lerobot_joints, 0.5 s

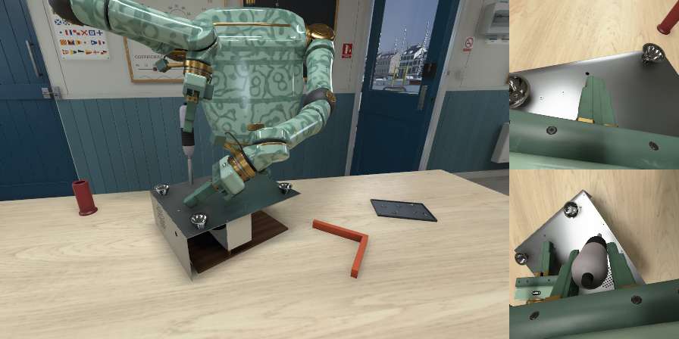R joints 109 42 -111 133 -134 107 -37, 363 -203 256, 15 -24 -96, -99 -10 -13, 32. L joints 53 -9 -59 45 102 -55 127, 505 -195 120, 3 -84 -54, -100 -3 -1, 0. Torso joints 368. Base. Camera 980 -120 364, -93 13 -35, 14 99 -1
{"right_j1.pos": 108.9, "right_j2.pos": 41.7, "right_j3.pos": -111.5, "right_j4.pos": 133.3, "right_j5.pos": -134.2, "right_j6.pos": 107.2, "right_j7.pos": -37.5, "right_grip.pos": 30, "left_j1.pos": 53.4, "left_j2.pos": -8.9, "left_j3.pos": -58.7, "left_j4.pos": 45.3, "left_j5.pos": 101.5, "left_j6.pos": -54.8, "left_j7.pos": 127.2, "left_grip.pos": 0, "t1.pos": 367.7, "forward.pos": 0.0, "left.pos": 0.0, "turn_left.pos": 0.0}

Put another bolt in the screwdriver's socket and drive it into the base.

{"right_j1.pos": 109.1, "right_j2.pos": 41.8, "right_j3.pos": -110.9, "right_j4.pos": 131.6, "right_j5.pos": -132.6, "right_j6.pos": 106.9, "right_j7.pos": -39.3, "right_grip.pos": 19, "left_j1.pos": 53.5, "left_j2.pos": -9.9, "left_j3.pos": -59.1, "left_j4.pos": 42.4, "left_j5.pos": 101.0, "left_j6.pos": -55.0, "left_j7.pos": 126.4, "left_grip.pos": 0, "t1.pos": 367.1, "forward.pos": 0.0, "left.pos": 0.0, "turn_left.pos": 0.0}
